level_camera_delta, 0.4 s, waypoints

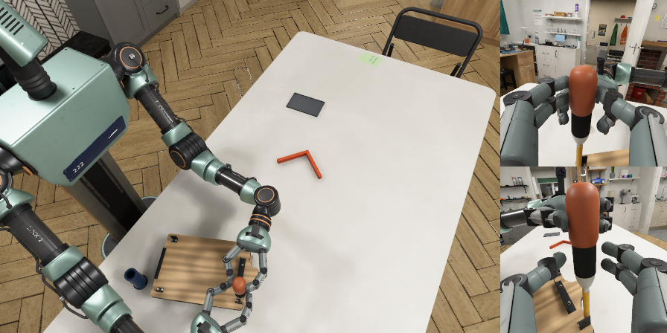R -76 874 200, 62 2 78, 78 1 -62, 43, tips 0 -31 146, 12 30 147, -12 29 147. L -68 827 212, -32 0 -95, -95 -3 32, 27, tips 0 21 144, 12 -23 146, -12 -23 146. Base. Camera 1088, -4 83 56, 100 5 0

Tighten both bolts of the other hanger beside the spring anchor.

R500497501500505501501t500500499i500501500m500500500 L500496499501506500485t500469484i500525490m500526489 B500500500
